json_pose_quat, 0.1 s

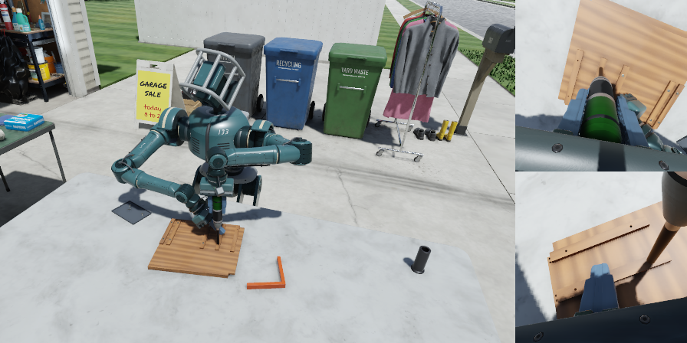R 389 151 36, 0 71 -71, 100 0 1, 0. L 453 162 191, 0 0 -100, 26 -97 0, 35. Base. Camera 1360 533 930, -83 -21 -51, -27 96 4
{"right": {"position": [0.389, 0.151, 0.036], "rotation": [0.270, -0.651, -0.655, -0.272], "gripper": 0.000}, "left": {"position": [0.453, 0.162, 0.191], "rotation": [0.001, 0.991, 0.132, 0.001], "gripper": 0.035}, "base": [0.000, 0.000, 0.000]}

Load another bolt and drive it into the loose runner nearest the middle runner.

{"right": {"position": [0.390, 0.151, 0.032], "rotation": [0.267, -0.653, -0.656, -0.269]}, "left": {"position": [0.453, 0.163, 0.188], "rotation": [0.000, 0.991, 0.131, -0.003], "gripper": 0.000}}
